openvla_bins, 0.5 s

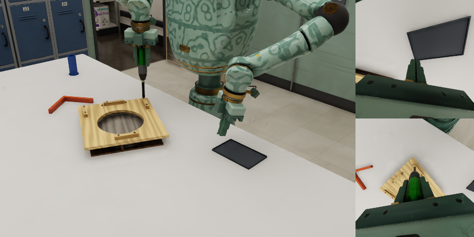R -130 -206 1346, -1 88 47, 98 9 -16, 30. L 142 41 1168, -19 84 51, 27 55 -79, 1. Base. Camera 1402, 0 -89 -46

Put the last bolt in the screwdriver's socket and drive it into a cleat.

128 129 128 128 128 128 36 50 97 151 126 158 192 1 128 128 128
